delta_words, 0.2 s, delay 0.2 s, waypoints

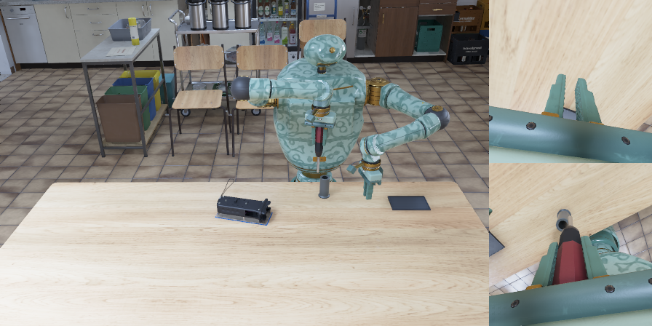R 260 815 1626, 0 100 2, -94 -1 35, 30. L 432 984 1496, 0 100 0, -15 0 99, 15. Base. Camera 1078, -2 48 87, 100 4 0

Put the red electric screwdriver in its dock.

R right 29 down 19 away 13 tipaway 0 close 30 L left 1 up 1 tipleft 1 B500501500
